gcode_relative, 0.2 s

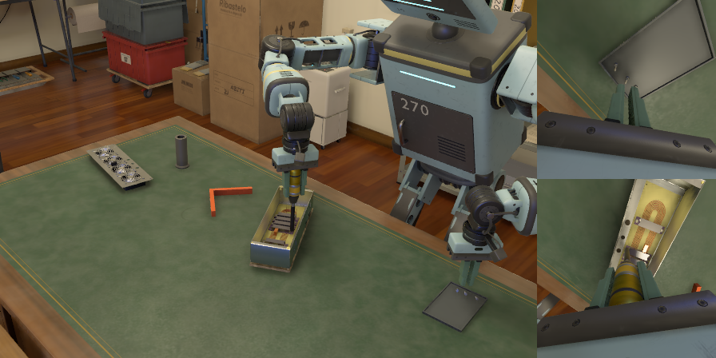R 549 -118 148, 1 3 -100, 89 -46 0, 32. L 417 331 42, 0 0 -100, 73 -69 0, 8. Base. Camera 1550 775 918, -62 -62 -48, -71 70 2

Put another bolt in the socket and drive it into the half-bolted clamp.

T1 G91 G1 X-1.1 Y-0.1 Z3.4 A0.0 B0.0 C0.0 S0.4
T2 G91 G1 X0.0 Y0.0 Z0.0 A0.0 B0.0 C0.0 S9.1
